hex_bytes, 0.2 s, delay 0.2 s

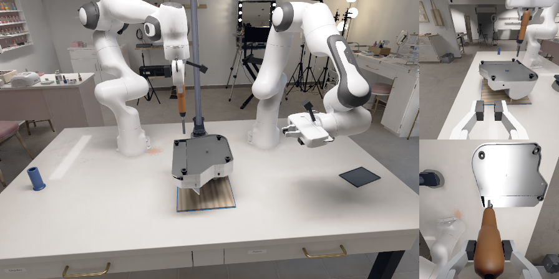R -117 282 958, 2 100 0, 8 0 -100, 35. L 266 406 810, -99 11 -7, -7 0 100, 14. Camera 695, -1 47 88, 100 2 0

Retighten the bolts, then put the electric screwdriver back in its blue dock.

7C680F89A800800800B08800800800800800800D44
